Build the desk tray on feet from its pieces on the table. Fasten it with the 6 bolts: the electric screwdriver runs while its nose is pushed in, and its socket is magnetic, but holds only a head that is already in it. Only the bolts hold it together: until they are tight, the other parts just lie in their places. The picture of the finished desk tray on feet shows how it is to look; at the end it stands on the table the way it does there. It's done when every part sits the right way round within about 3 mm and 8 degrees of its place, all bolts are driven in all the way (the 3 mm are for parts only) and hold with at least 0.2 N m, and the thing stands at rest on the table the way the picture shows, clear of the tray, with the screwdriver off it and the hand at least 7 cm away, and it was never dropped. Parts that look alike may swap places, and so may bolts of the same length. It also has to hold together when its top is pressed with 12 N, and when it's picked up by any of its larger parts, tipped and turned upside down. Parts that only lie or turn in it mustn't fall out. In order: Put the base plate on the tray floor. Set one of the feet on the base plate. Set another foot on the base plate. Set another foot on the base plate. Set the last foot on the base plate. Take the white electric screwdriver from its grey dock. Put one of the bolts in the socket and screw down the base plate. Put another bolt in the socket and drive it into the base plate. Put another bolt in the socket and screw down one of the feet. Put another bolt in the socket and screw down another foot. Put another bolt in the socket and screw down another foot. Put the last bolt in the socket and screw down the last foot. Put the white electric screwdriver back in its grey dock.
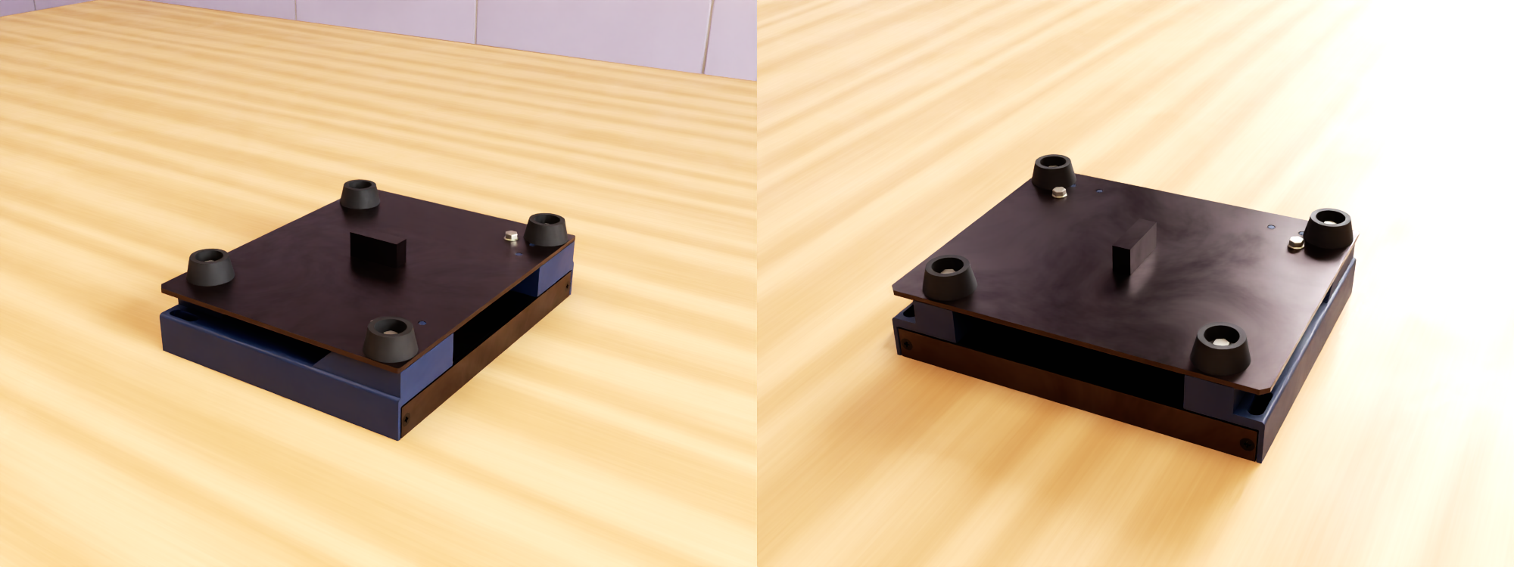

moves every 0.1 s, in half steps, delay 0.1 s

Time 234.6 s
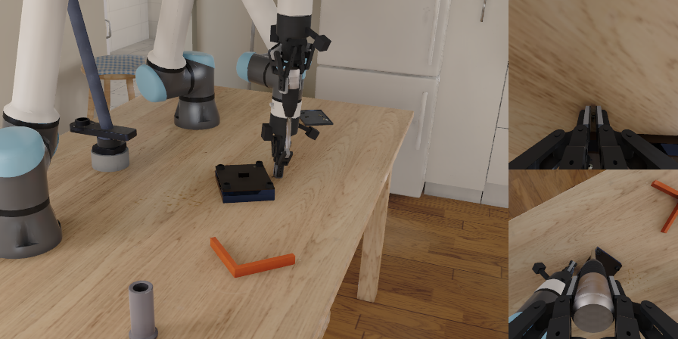C523 R523592587499600500430499428037 L520660622493600499524501403006

L504500501500500500504
hold
hold
hold
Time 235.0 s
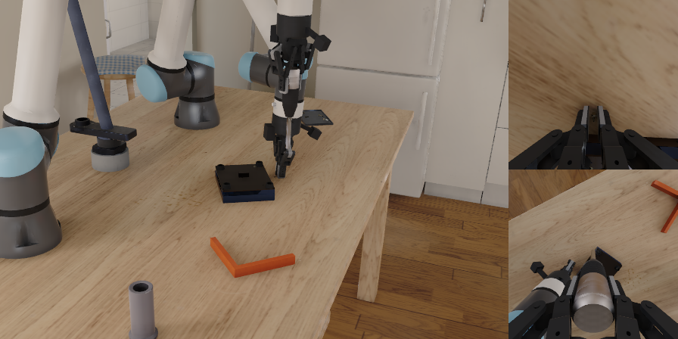C523 R523592587499600500430499428037 L521660622493600499524501403010

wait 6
L496496499
L489490498
L484486497
L484486497
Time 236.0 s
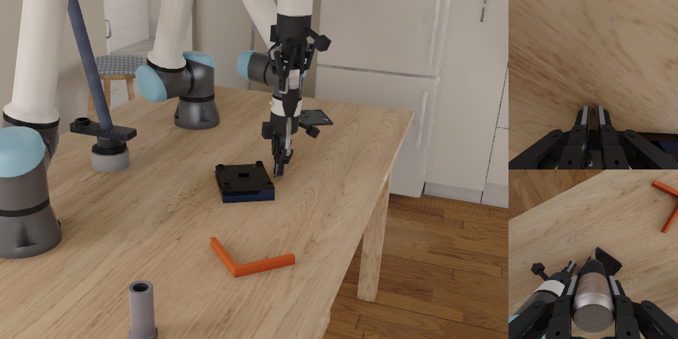C523 R523592587499600500430499428037 L519659622493600499524501403010

L487488497
L490490496
hold
hold
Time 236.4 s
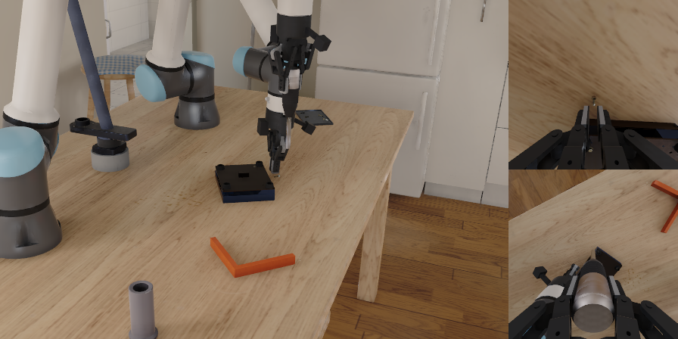C523 R523592587499600500430499428037 L517657621493600499524501403010

L500500500
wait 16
L500504500501500498500
L498508499506500500500
L498510499506500500500
L500510500503500500500
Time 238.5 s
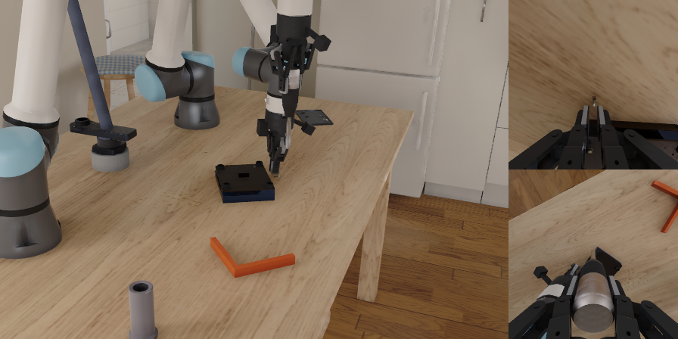C523 R523592587499600500430499428037 L517657621494600501524503403010

L500510500
L501512498
L501512498
L500510500
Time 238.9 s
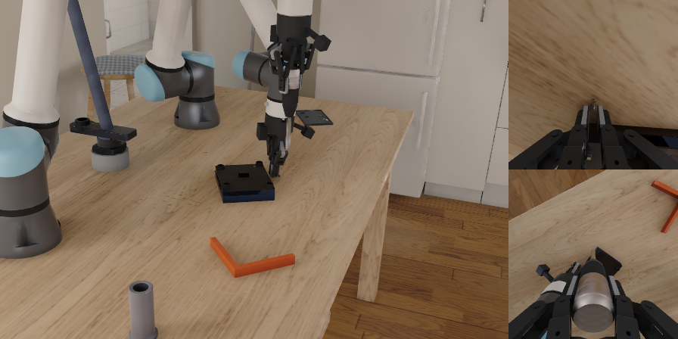C523 R523592587499600500430499428037 L517660621493600503524504403010

L500500500
hold
hold
hold
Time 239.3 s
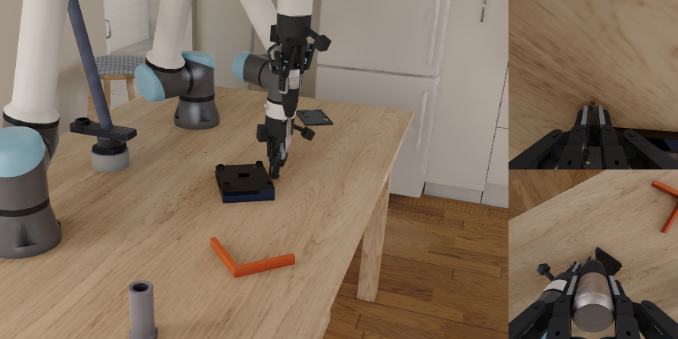C523 R523592587499600500430499428037 L517660621494600502524504403010

hold
hold
L500500500500500500490
hold
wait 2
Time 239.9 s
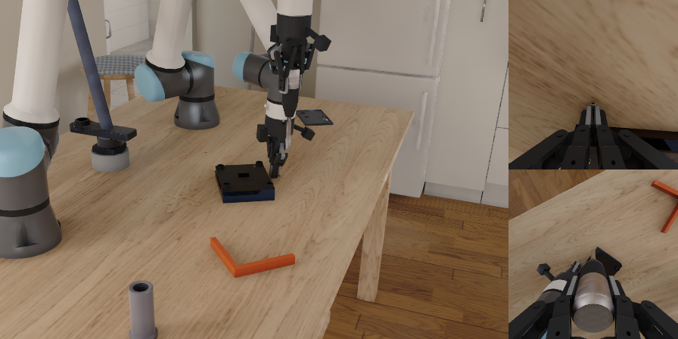C523 R523592587499600500430499428037 L517660621494600502524504403002

hold
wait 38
L502496501
L500488503
L502480501502494504500
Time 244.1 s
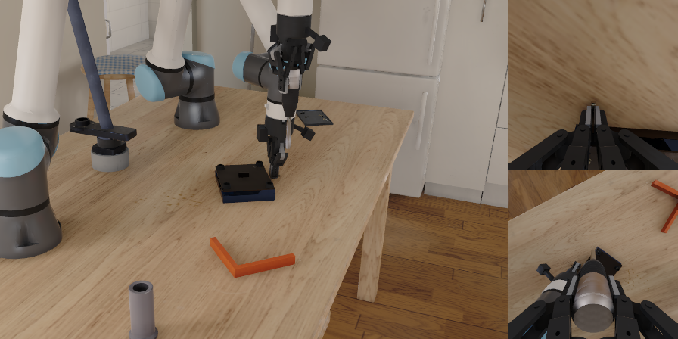C523 R523592587499600500430499428037 L517660621494600502524504403002

L502474501503484508500
L503476503505470515500
L503478505507456519500
L505484507510446525500
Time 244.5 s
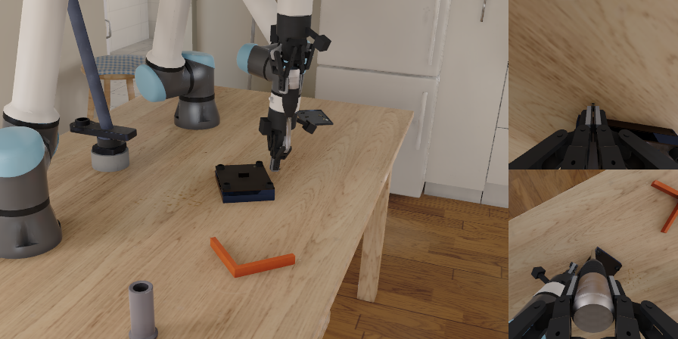C523 R523592587499600500430499428037 L517655621488599503535507407002

L505488507513440527500
L505492507518436531500
L505492507519436530500
L505492507522436530500
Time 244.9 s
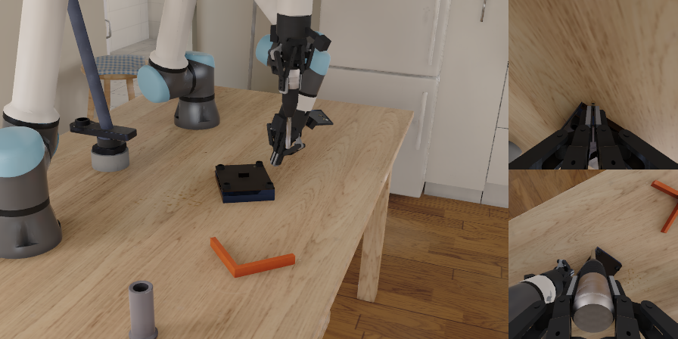C523 R523592587499600500430499428037 L518652623467594502569526433002

L505490507523436531500
L505492507525436532500
L508492507528436532500
R500498506500498500500 L508492507531438535500
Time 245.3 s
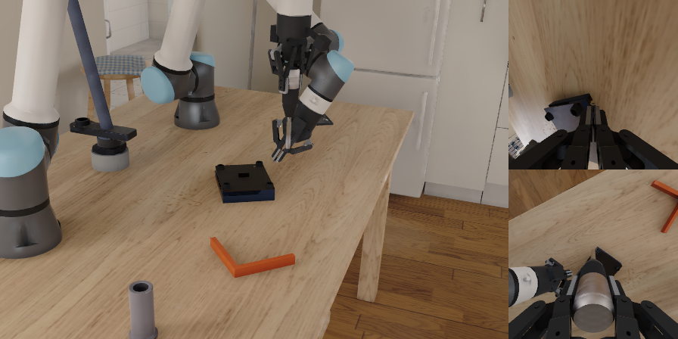C523 R523592587499600500430499428037 L519650624447585496583551478002

R501498514500494500500 L508492507531440535500
R499500528500488500500 L506492508532440536500
R500500543500482500500 L506492505534442537500
R502500558500476500500 L506492505535442539500
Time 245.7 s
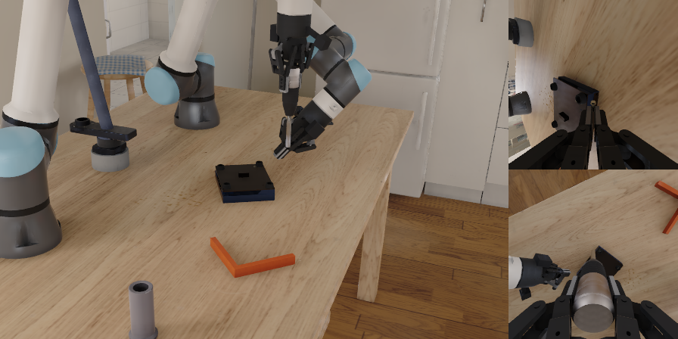C523 R523592590499600500434499425037 L520648626431571486566569530002

R500502569500472500500 L508494507537444540500
R501502575500470500500 L508492507537446540500
R501500578503468500500 L508490507537448543500
R502500576503468500500 L508490507537450546500
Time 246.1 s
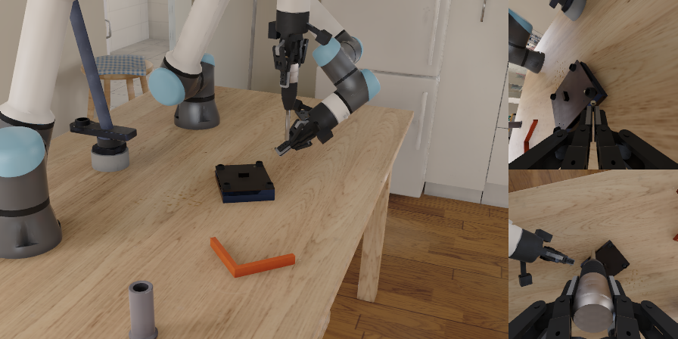C523 R523593605499600499451499413037 L522647627422555472522568570002

R502504574501470498500 L508490507539450547500
R501510562500474500500 L509492508540452548500
R500512548500480500500 L510492506540454551500
R502512531500486500500 L509492505536458550500
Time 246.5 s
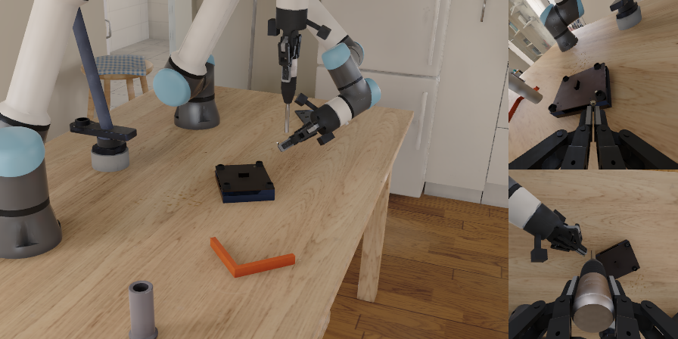C523 R523594621499600499472499404037 L523644628419538455472543586002

R502512515 L507492504531464543500
R502508507503498500500 L505494504525472535500
R500504503 L503496503516482524500
L503500503509490514500
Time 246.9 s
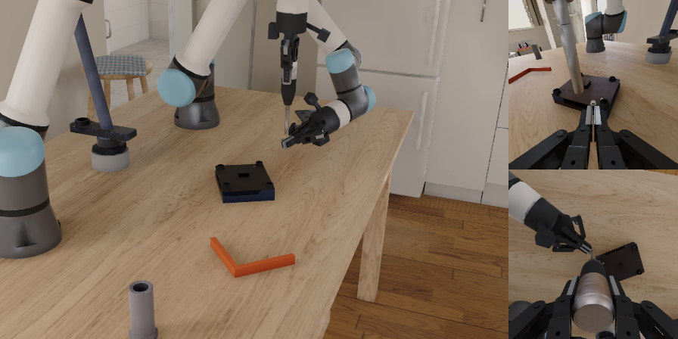C523 R524597625499600500478500402037 L525643629423525441440507580002

hold
L500500500
hold
hold
hold
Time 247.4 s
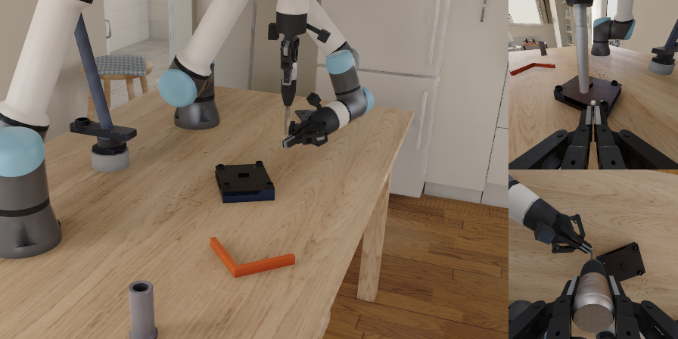C523 R524597625499600500478500402037 L525643629425523438437500577002

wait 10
R498504506
R492512512
R492514512
R496512507
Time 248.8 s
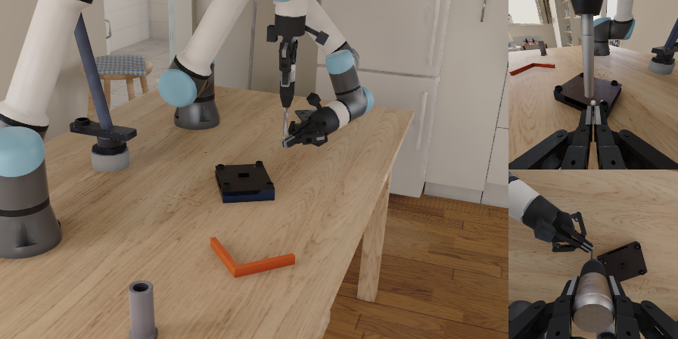C523 R523599627499600500478500402037 L525643629425523438437500577002

R497508503 L500498500
R499504502
hold
hold
